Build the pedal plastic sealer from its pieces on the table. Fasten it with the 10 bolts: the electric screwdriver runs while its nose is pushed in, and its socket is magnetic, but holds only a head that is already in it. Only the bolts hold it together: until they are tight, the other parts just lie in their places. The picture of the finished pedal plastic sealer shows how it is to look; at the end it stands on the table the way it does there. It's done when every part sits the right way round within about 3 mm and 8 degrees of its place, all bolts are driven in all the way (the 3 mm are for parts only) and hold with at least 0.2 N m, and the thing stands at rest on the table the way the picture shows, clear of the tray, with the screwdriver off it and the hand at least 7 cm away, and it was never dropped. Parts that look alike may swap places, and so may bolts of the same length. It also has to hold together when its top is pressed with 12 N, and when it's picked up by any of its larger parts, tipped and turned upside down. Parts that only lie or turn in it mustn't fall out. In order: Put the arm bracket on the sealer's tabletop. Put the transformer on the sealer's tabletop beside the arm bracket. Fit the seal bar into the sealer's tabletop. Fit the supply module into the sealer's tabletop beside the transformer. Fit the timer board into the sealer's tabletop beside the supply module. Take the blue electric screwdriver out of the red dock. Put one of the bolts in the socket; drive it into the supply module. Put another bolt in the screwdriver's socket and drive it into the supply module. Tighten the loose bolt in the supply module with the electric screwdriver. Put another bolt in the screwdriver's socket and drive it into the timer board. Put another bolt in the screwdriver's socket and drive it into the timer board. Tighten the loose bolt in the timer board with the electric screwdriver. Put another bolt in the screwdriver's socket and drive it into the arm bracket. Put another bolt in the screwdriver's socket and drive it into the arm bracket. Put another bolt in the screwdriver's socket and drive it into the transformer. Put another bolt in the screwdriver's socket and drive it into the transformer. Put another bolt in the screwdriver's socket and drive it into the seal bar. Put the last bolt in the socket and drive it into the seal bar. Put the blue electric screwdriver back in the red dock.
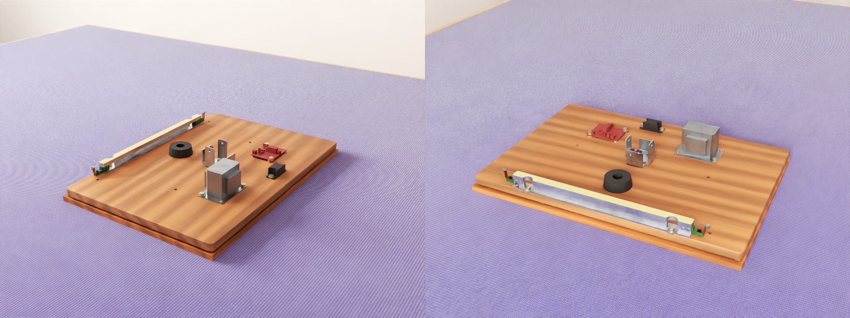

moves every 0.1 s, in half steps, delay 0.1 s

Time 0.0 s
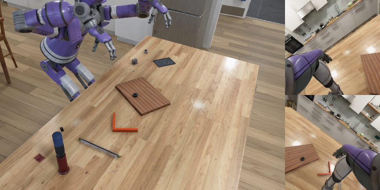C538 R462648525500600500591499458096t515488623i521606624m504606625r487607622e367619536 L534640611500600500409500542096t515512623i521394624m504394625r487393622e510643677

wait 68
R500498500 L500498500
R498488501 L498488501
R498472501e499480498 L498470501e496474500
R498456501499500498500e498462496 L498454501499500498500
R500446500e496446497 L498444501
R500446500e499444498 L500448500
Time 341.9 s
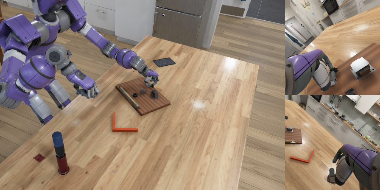C538 R452667460500600500597500476009t517529607i518565608m507543575r490540566e372665453 L531728573504600503416505446002t518466606i519443608m506455562r490457556e459691616

hold
Li500504498
hold
hold
hold
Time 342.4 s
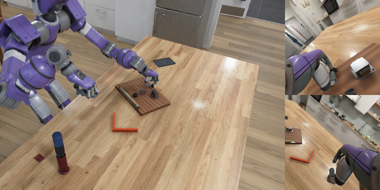C538 R452667460500600500597500476009t517529607i518565608m507543575r490540566e372665453 L531728573504600503416505446002t518466606i518443608m506455562r490457556e459691616

hold
hold
hold
hold
Lt501496498
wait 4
L500502500
L499506498
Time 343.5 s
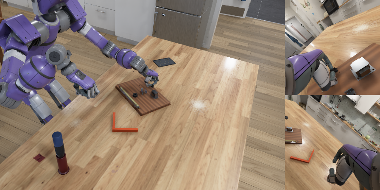C538 R452667460500600500597500476009t517529607i518565608m507543575r490540566e372665453 L531728573504600503416505446002t519466606i518443608m506455562r490457556e459691616

L499510498499500503500
L499514498497502504500
L499514498496502505500t500496498
L497512499
L499508498
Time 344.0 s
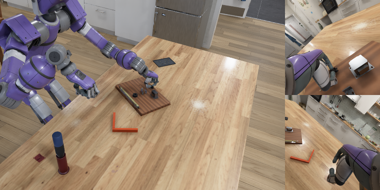C538 R452667460500600500597500476009t517529607i518565608m507543575r490540566e372665453 L531731573502600501416502446002t518466606i518443608m506455562r490457556e459692616

hold
L502502499
hold
L500502500
hold
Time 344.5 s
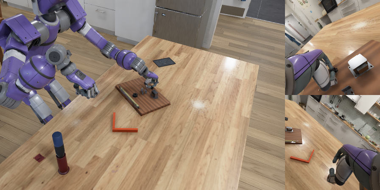C538 R452667460500600500597500476009t517529607i518565608m507543575r490540566e372665453 L530731573502600501416502446002t518466606i518443608m506455562r490457556e459692616

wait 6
Li501505497
hold
Lt500497499i501503499
L500502500t500499500i500501500
Lt500501500i500499500
Lt500502500
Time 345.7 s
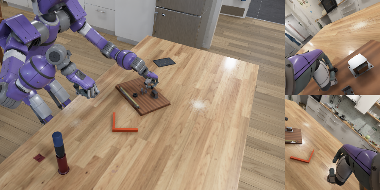C538 R452667460500600500597500476009t517529607i518565608m507543575r490540566e372665453 L530732573501600501416502446002t518466606i518443608m506455562r490457556e459692616

Lt500503501i500497500
Lt500505500i499493500m500501503r500501502
Lm500501507r500501505
Lt499502500m500501509r500503506
Lr500502506
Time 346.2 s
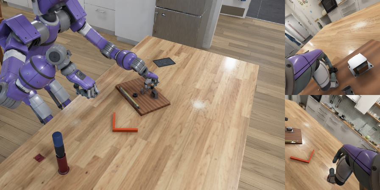C538 R452667460500600500597500476009t517529607i518565608m507543575r490540566e372665453 L530732573501600501416502446010t518471606i518436608m506457569r490459560e459692616

Lm500500505r500501505
hold
L500498500
L500494500r500500501
L500484500
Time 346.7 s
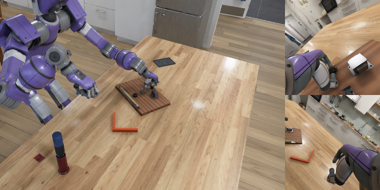C538 R452667460500600500597500476009t517529607i518565608m507543575r490540566e372665453 L530731573502600501416502446010t517471606i518435608m506457574r490460565e459692616

L498474501
L500460500
L500452500
L500456500
L498468501
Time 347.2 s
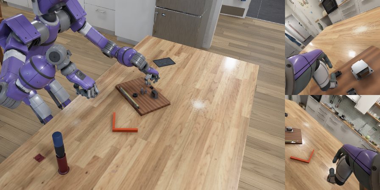C538 R452667460500600500597500476009t517529607i518565608m507543575r490540566e372665453 L530722573502600501416502446010t517471606i518435608m506457574r490460566e461690616

L500484500
hold
hold
hold
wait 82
L500494500
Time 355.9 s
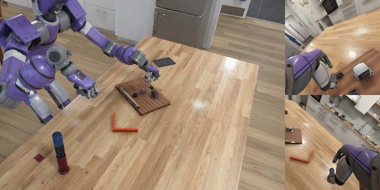C538 R452667460500600500597500476009t517529607i518565608m507543575r490540566e372665453 L530720573502600501416502446010t517471606i518435608m506457574r490460566e461689616

L500488500
L498474501500502500500
Rt500499500i500499500 L496462502500506500500e511486512
R496504497 L492448506500514500500
R488512495500502500500t500502499i500497499m500500498r500500499 L487438514500524500500
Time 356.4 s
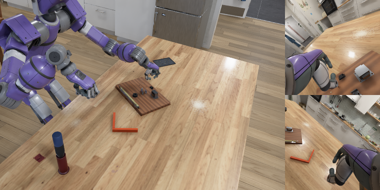C538 R451667459500600500597500476010t517529607i518564608m507543575r490540566e371666453 L529712573502600500413502450010t517471606i518435608m506457574r490460566e463687618

R477524489500504500500t501505498i501495498m500500497r500500497 L480430522501536502500
R466538482500508500500m500500497 L473428527501546502500
R455552474500510500500t500504499i500496499m500500497r500500497 L468424530499554503500
R443562468500510500500i500498500m500500497r500500497 L466424531499556503500
R436568463500512500500t499498502i499503502m499500502r500500503 L466422531499558503500
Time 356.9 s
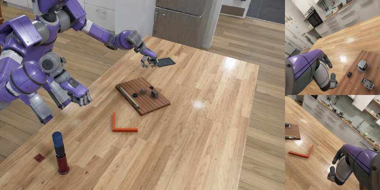C538 R442678454500600500595500470001t518535605i519558606m507543570r490540562e354667453 L522693580501600500401501489010t517471606i518435608m506457574r490460566e463682633

R439570459500512500500m500499503e406506519 L466426531499558503500e499464564
R441570459500512500500 L466426531501560502500
R436570459500512500500t500499500m500500502 L468424530501560502500
R434568459498512501500 L471430526498554501500e498456548
R433568460498512501500e450560555 L473440523498544501500e498452548
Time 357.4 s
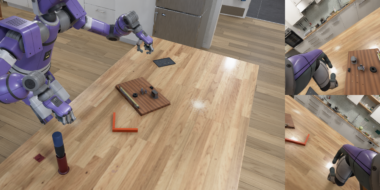C538 R425695444502600500592498460005t517532606i518562608m506543574r490540566e333674462 L514674587501600500408500540010t517471606i518435608m506457574r490460566e463673648

R435570461498514501500 L480456517499534503500
R435574461497514499500m500501500 L486468512499524503500
R437574460497514499500 L492480506500514500500
R437572460499512498500 L497492504500506500500
R442564465499512498500
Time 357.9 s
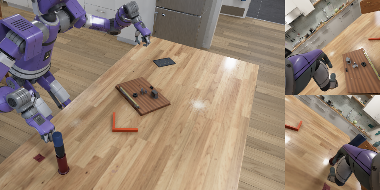C538 R409713433503600498586497450006t517532606i518562608m506544574r490540566e322687477 L510667590501600500418500557010t517471606i518435608m506457574r490460566e463667653

R451550469496510497500
R463538476497508499500
R474528484
R487516491500502500500
R494508496
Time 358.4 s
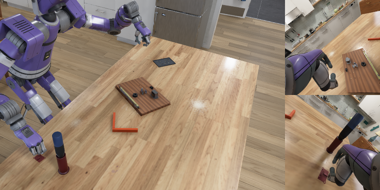C538 R400723428504600497583495445006t517532606i518562608m506544574r490540566e318690484 L511667590500600500418500557010t517471606i518435608m506457574r490460566e463667653

hold
hold
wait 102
R500504500
R497512499
R495524498499502498500
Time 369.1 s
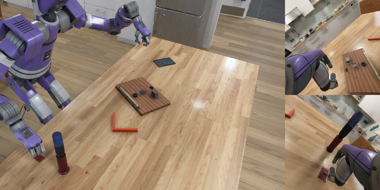C538 R400723428504600497583495445006t517532606i518562608m506544574r490540566e318690484 L511667590500600500418500557010t517471606i518435608m506457574r490460566e463667653

R494536496
R495544498
R496544497
R499536498
R500526500
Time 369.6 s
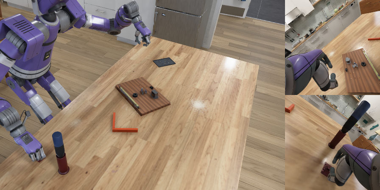C538 R399733427505600497583494444006t517532606i518562608m506544574r490540566e319693488 L511667590500600500418500557010t517471606i518435608m506457574r490460566e463667653

R501518502
R500510500
R500504500
hold
R500500500
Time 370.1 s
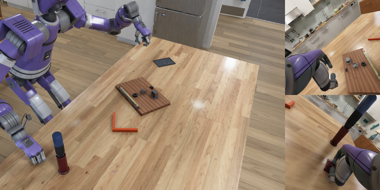C538 R399736427505600497583494444006t517532606i518562608m506544574r490540566e319694488 L511667590500600500418500557010t517471606i518435608m506457574r490460566e463667653

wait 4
Ri500499500
Rt500505500i501495500
hold
Ri501495500
Ri500495500
Ri500495500
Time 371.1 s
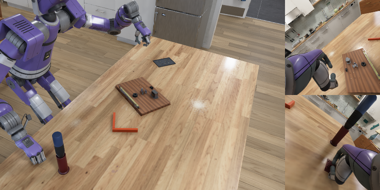C538 R399736427505600497583494444000t517537606i519556608m506544574r490540566e319693488 L511667590500600500418500557010t517471606i518435608m506457574r490460566e463667653

Rt500501500i500497500
Rt500499499i500498498
Rt501501498i501497497m500500499r500500498
Rt501504497i501495496m500500497r500500497
Ri501496498
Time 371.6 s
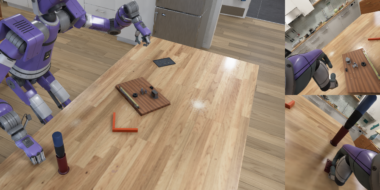C538 R399736427505600497583494444000t518536605i519553607m506544573r490540564e319693488 L511667590500600500418500557010t517471606i518435608m506457574r490460566e463667653

Ri501496498m500500497r500500497
Rm500500497r500500497
Rm500500497
Ri500496498m500500497r500500497
Rm500500497
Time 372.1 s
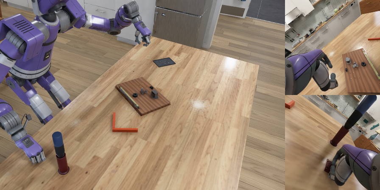C538 R399736427505600497583494444000t518537605i519553607m506544568r490540560e319693488 L511667590500600500418500557010t517471606i518435608m506457574r490460566e463667653

Rt500505498m500500497r500501497
Ri501495498m500500497
Rm500500497r500501498
Rm500501498r500501498
hold
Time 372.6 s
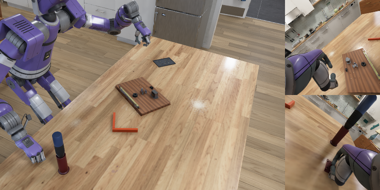C538 R399736427505600497583494444000t517537606i519553608m507544563r490542556e319693488 L511667590500600500418500557010t517471606i518435608m506457574r490460566e463667653

R500496500r500501499
R500488500
R502476504
R505462506
R509448513
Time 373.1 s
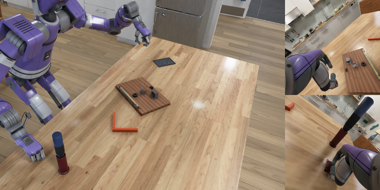C538 R399732428505600497583494444000t517537606i519553608m507545563r490543556e318692487 L511667590500600500418500557010t517471606i518435608m506457574r490460566e463667653

R514436522
R518436531500496500500
R523444540501488502500t501505498
R533460551501478502500
R540478560500468500500
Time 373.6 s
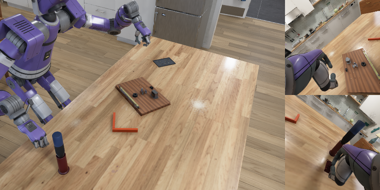C538 R405717437504600497587495451000t517537606i519553608m507545563r490543556e318689483 L511667590500600500418500557010t517471606i518435608m506457574r490460566e463667653

R546492568500462500500
R547496570502458499500e515494481
R548500572502458499500
R548500572502458499500
R549500574500458500500
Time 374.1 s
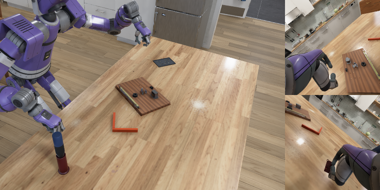C538 R417716455505600498599495484000t518537606i519553608m507545563r490543556e322687478 L511667590500600500418500557010t517471606i518435608m506457574r490460566e463667653

R550498576502456499500
R549498574502458499500
R551498573502456499500
R551500573502456499500e557502471
R551502573502458499500
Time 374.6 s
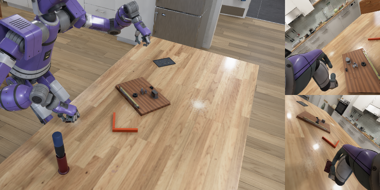C538 R430716474505600501597495523000t518537606i519553608m507545563r490543556e333684469 L511667590500600500418500557010t517471606i518435608m506457574r490460566e463667653

R551502577502458499500
R548500576499458498500
R548498576501456497500
R550498576502456499500
R551498573502458499500
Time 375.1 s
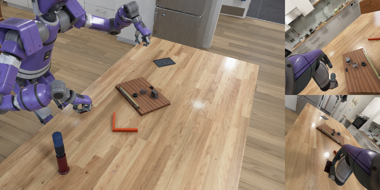C538 R443716494504600502581495558000t518537606i519553608m507545563r490543556e353689467 L511667590500600500418500557010t517471606i518435608m506457574r490460566e463667653

R550498576500458500500
R549500574500460500500
R552500575502458499500
R551500573502458499500
R549500574500458500500
